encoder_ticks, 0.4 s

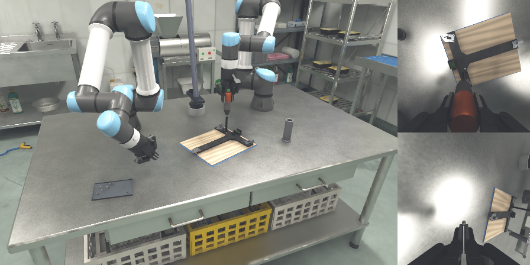R joints -24 15 115 97 67 -62, 494 -362 78, -31 55 -78, -41 66 63, 2. L joints 39 -6 117 112 90 39, 308 52 205, 1 0 -100, 0 -100 0, 35. Camera 1451 -522 700, -82 31 -48, 35 94 0
1780,2224,3355,3157,2814,1348,2,2487,1979,3385,3325,3074,2488,35

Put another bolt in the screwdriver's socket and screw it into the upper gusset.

1799,2209,3378,3140,2791,1545,0,2486,1978,3393,3334,3074,2487,0
